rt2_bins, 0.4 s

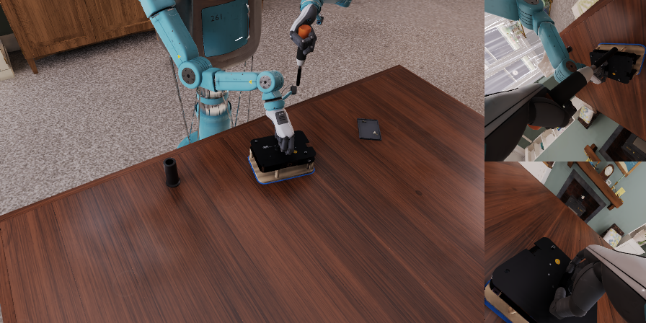R 611 -92 835, 1 0 -100, 96 -28 1, 22, tips 17 21 106, 17 72 108, 7 44 74. L 550 44 1122, 95 -16 -27, 23 94 24, 0, tips 37 -65 102, 19 -34 73, 5 -34 72. Base. Camera 1274 -716 1698, -57 40 -72, 57 82 0

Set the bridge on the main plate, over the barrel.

0 128 128 152 128 128 128 197 128 128 128 128 128 128 128 128 128 128 128 128 128 128 128 255 128 128 128 128 128 128 128 128 128 128 128 128
